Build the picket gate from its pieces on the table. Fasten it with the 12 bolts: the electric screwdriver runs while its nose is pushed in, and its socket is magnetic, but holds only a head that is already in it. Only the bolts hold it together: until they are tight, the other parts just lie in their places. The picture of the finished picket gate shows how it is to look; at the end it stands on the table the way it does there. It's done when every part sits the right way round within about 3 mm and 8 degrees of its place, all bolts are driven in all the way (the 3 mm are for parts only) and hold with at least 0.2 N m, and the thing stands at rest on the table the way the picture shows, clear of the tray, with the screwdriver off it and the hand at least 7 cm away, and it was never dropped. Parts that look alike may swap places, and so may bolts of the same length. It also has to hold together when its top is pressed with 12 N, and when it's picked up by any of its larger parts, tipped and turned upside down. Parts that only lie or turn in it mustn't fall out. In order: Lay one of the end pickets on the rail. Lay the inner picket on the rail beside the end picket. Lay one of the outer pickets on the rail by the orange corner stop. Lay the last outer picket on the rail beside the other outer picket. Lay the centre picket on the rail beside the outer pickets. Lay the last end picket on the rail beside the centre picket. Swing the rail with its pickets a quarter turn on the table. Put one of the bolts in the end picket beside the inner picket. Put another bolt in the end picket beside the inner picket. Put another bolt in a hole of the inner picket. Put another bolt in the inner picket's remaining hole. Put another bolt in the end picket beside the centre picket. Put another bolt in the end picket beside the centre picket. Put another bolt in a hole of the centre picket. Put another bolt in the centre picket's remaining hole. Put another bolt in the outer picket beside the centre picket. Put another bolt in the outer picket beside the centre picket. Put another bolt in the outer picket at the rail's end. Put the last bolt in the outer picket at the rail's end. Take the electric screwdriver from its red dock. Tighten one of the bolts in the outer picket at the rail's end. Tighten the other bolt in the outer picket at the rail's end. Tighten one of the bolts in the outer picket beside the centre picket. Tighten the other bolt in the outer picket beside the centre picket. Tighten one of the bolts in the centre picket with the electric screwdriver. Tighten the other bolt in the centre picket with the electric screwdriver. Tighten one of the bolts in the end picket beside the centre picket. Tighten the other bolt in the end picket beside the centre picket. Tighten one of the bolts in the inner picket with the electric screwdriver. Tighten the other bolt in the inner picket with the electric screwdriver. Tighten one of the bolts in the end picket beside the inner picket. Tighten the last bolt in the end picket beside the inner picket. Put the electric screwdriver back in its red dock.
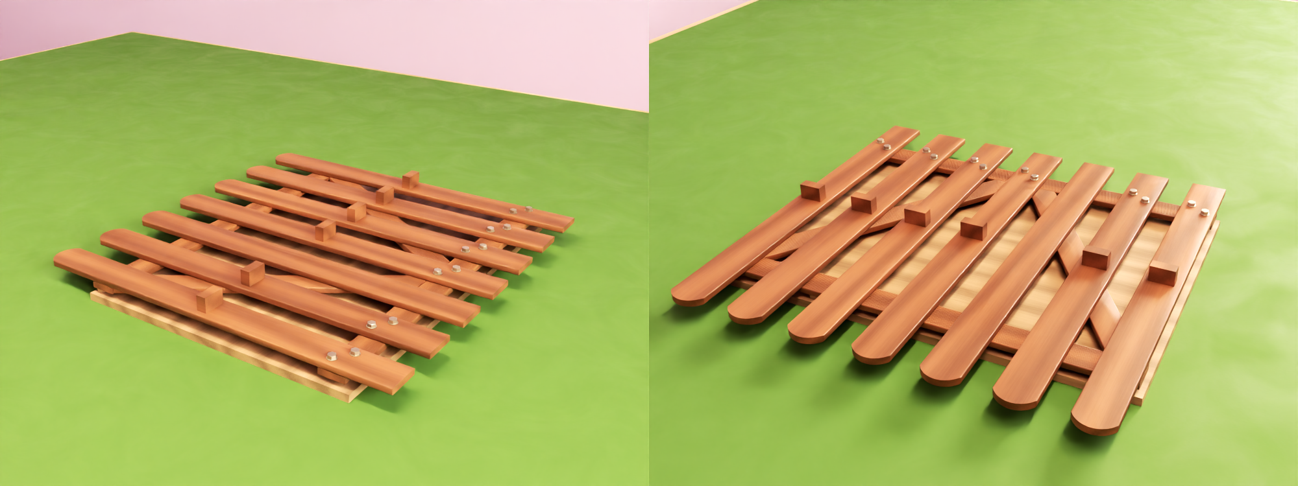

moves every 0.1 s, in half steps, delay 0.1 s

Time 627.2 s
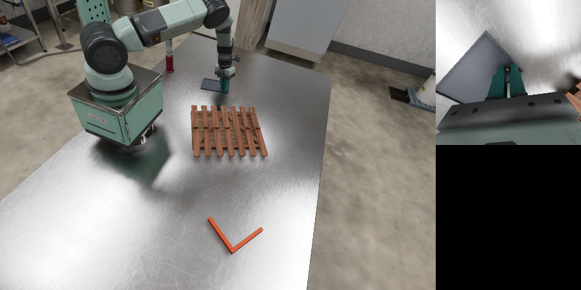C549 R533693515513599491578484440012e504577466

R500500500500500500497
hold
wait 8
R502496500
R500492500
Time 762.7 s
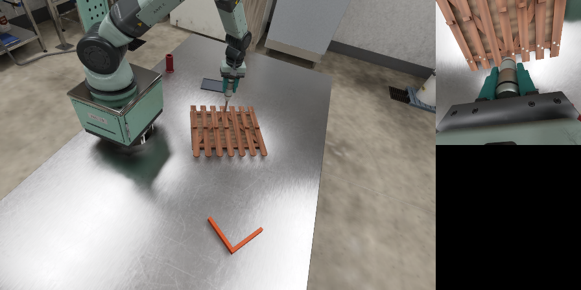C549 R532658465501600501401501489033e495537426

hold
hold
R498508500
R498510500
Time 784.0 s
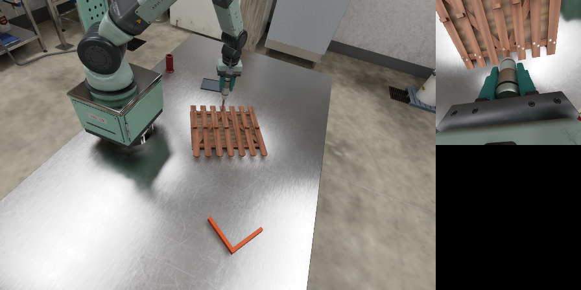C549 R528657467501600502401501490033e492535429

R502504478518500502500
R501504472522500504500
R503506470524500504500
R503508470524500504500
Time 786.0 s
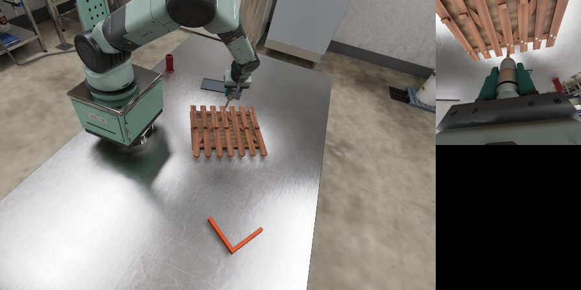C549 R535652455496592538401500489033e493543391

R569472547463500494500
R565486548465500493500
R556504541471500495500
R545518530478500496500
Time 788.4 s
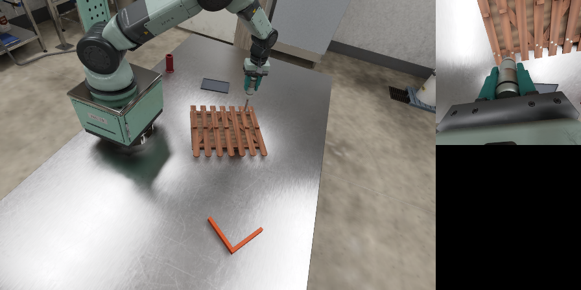C549 R555655467500600501401501489033e504548425

R500518500
hold
R498510500
hold
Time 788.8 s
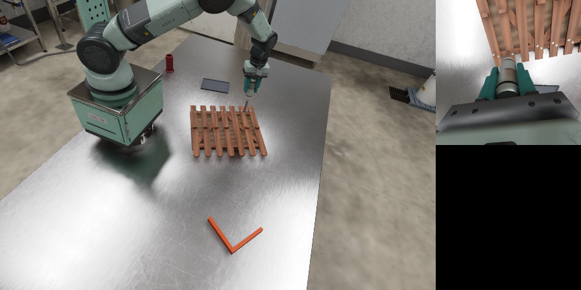C549 R555656467500600500401500489033e504550426

R502508498
hold
R498508498
R498510498
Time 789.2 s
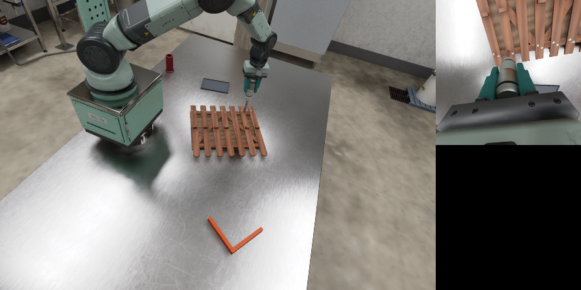C549 R555657468500600501401501489033e504549425

hold
hold
R498508496
R498510496
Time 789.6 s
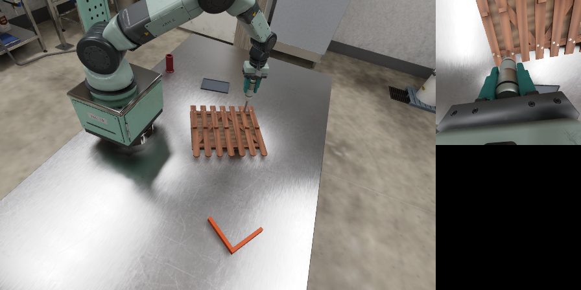C549 R555657468501600501401501489033e504549425

hold
hold
hold
R498510498
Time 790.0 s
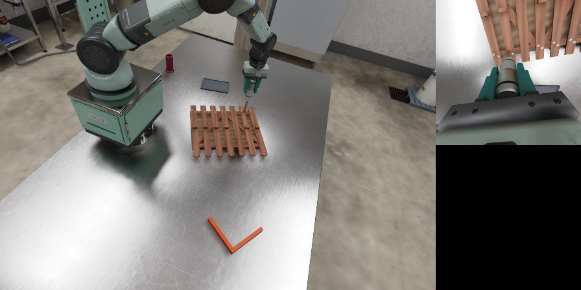C549 R555657468501600502401501489033e504549425

hold
hold
hold
R500510496
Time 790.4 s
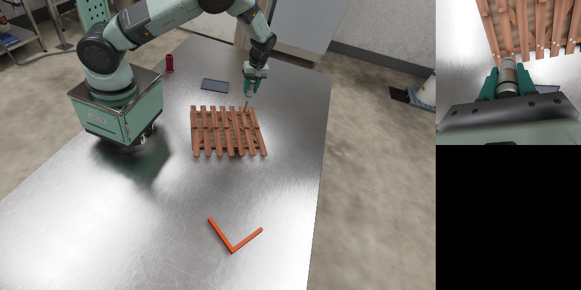C549 R555657468501600501401501489033e504550425

hold
hold
R498510498
hold
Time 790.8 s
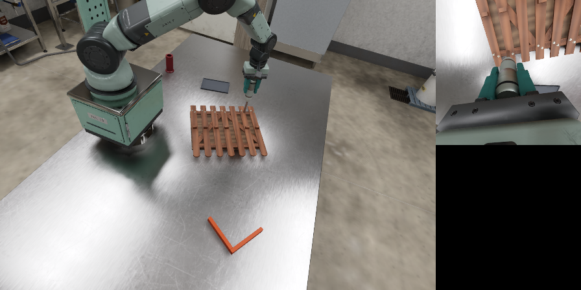C549 R555658467500600502401501489033e504550425

hold
hold
R498510496
hold
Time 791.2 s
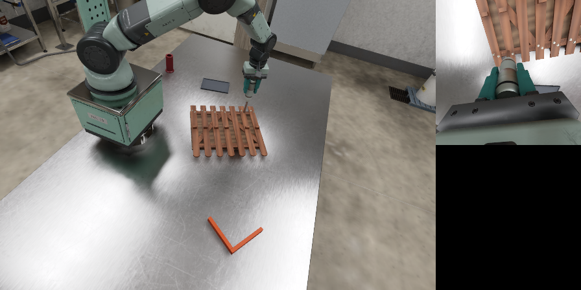C549 R555658468501600501401501489033e504550425

R498510498
hold
hold
R498510496
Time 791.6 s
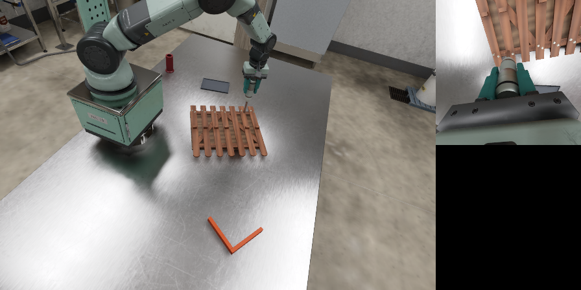C549 R555658468501600501401501489033e504550425

hold
hold
R498510498
hold
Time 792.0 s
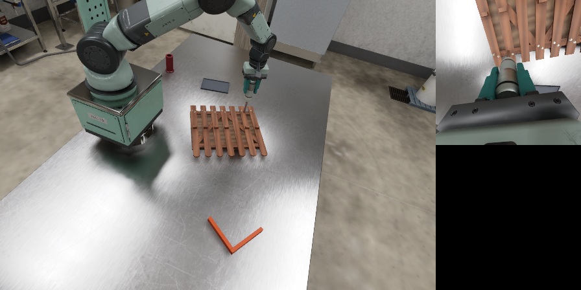C549 R555658467501600502401501489033e505550425

hold
hold
R498512496
hold
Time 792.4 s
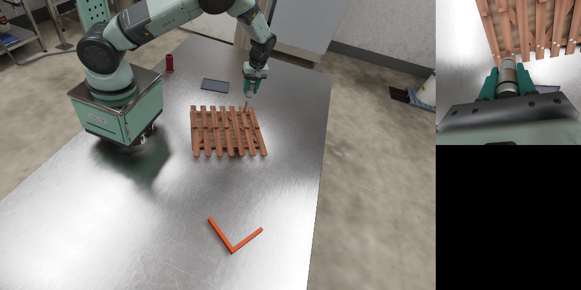C549 R555658468501600502401501489033e505550425

R498510498
hold
hold
hold
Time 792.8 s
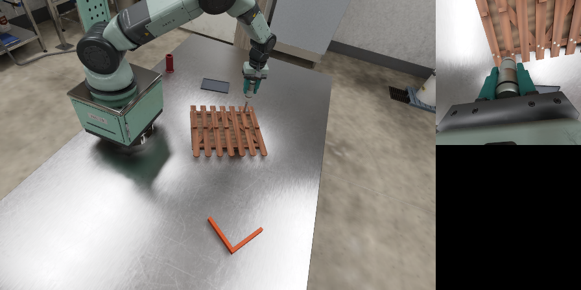C549 R555658468501600501401501489033e505550426

R498510496
hold
hold
hold
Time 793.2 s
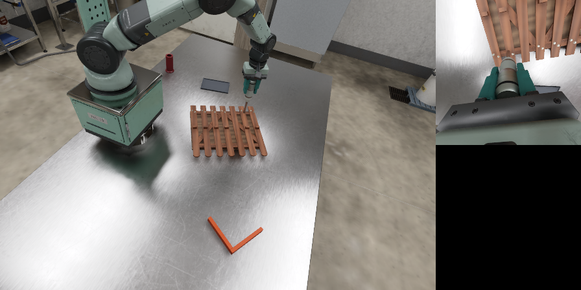C549 R555658468501600502401501488033e505550425

R498512498
hold
hold
R498510496
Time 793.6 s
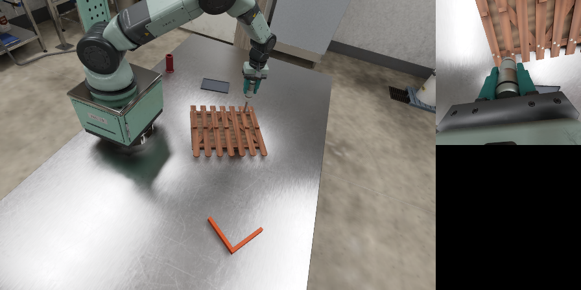C549 R555658468501600501401501489033e505550426

hold
hold
hold
hold
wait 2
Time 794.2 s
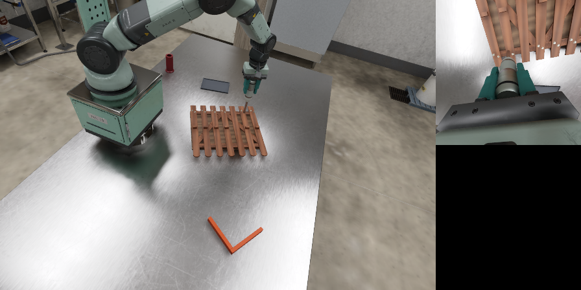C549 R555658468501600502401501489033e505550425

Re495494529
hold
R498510498
hold
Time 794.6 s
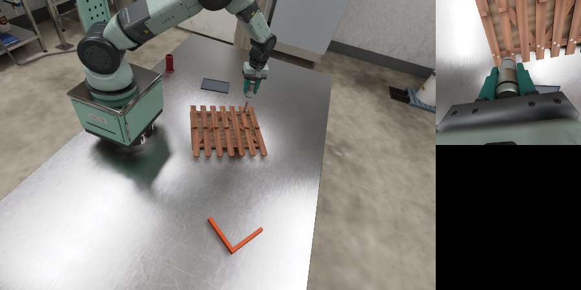C549 R555658468501600502401501489033e504549428

hold
hold
hold
hold
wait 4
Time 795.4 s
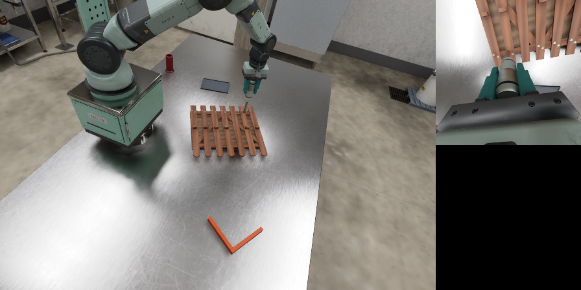C549 R555658468501600501401501489033e504549429

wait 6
R498502498
R500498496500500500500
R499500490506500501500
R500504482512500503500
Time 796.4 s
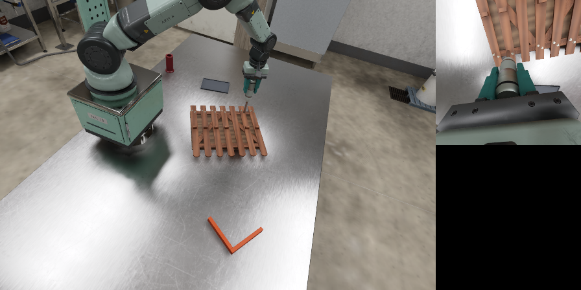C549 R555657468501600502401501489033e503548428

R502506476518500502500
R501508470522500504500
R501508468524500504500
R501508468524502504500
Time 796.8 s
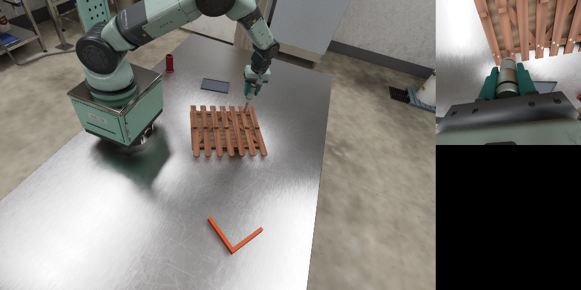C549 R556658463499599516401500489033e504549417

R503510470522500504500
R503510468522500504500
R501510470520500502500
R499508474518500502500
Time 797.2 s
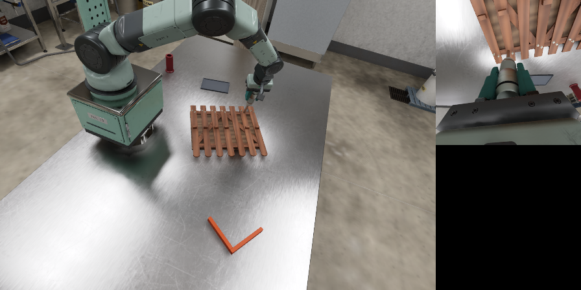C549 R556659457496594535401500489033e505555400

R500508480512500503500
R501506488508500501500
R500500496504500502500
R500494498
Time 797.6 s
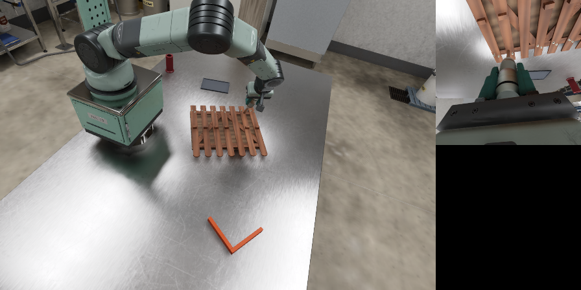C549 R557660453496589546401501490033e504561389

R500490498
R502486500
R500486504496500498500
R497484510492500499500
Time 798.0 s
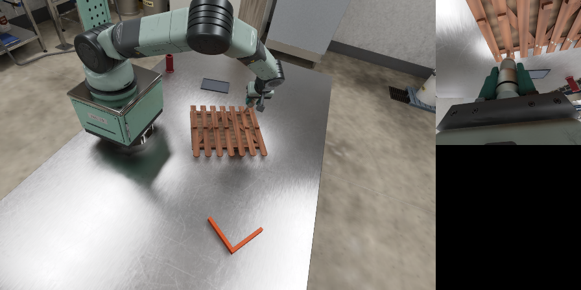C549 R557659452495589546401500490033e503560389

R494480521484500498500
R493476531476500498500
R490474543470500497500
R488476545465500495500
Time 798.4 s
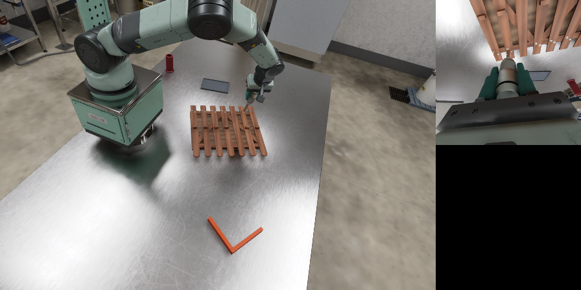C549 R556655457496593536401500490033e503553399

R486480546466500497500
R488482543470500497500
R491486535474500497500
R495490527480500496500
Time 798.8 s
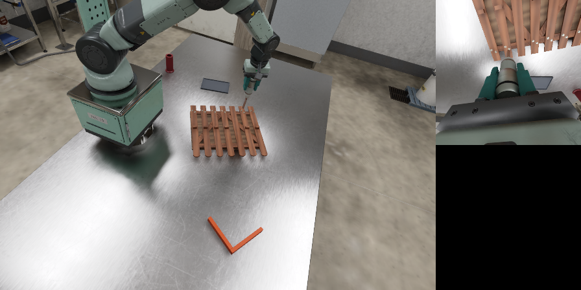C549 R553651466499599512401500490033e501545420

R496496519488500499500
R495500509494500501500
hold
hold
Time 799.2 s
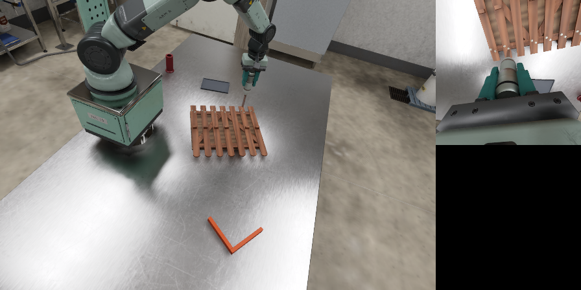C549 R552650470500600502401500490033e500544428

hold
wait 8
R500502500
R500508498
R500516496
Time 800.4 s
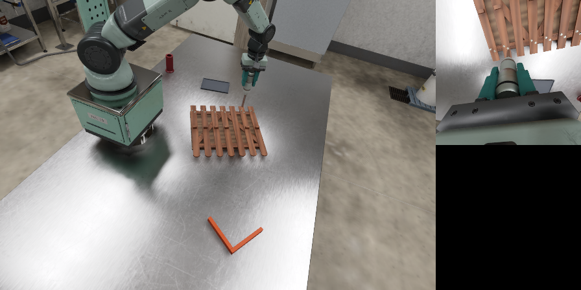C549 R552651470500600502401500490033e500544429

R500520496
R500522498
R500522500
R500520500
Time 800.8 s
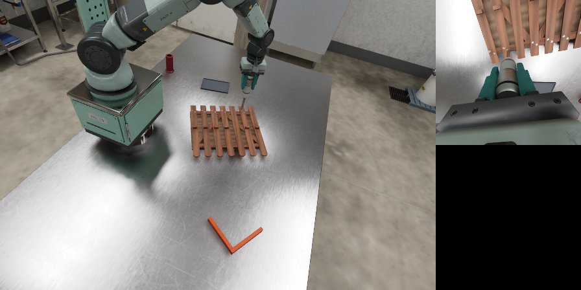C549 R552655469500600502401500490033e501546429

R500518500
R500512500
R500506500
R498506500
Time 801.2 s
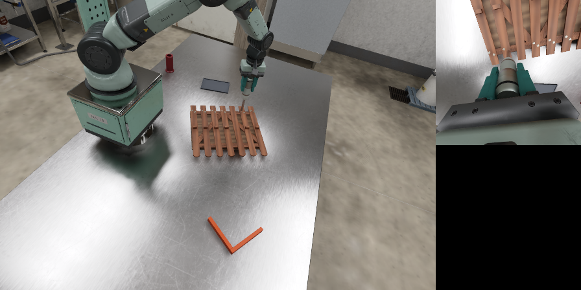C549 R552657470500600501401500490033e502547430

R498508500
R498510500
R498508500500500500500
R498508500
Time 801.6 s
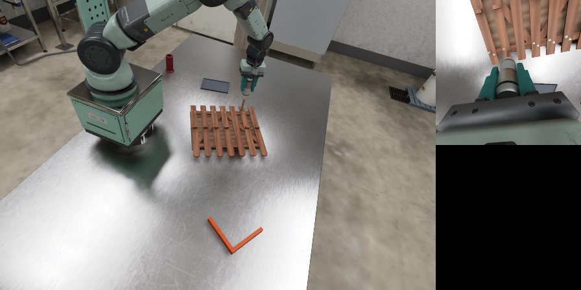C549 R552657470500600501401500490033e502547430

hold
hold
R498510498
hold
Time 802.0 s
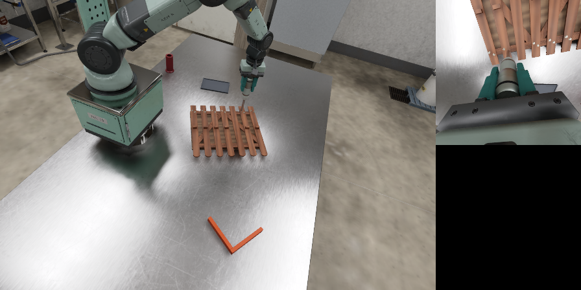C549 R552657470500600501401500490033e502547430

hold
hold
hold
hold
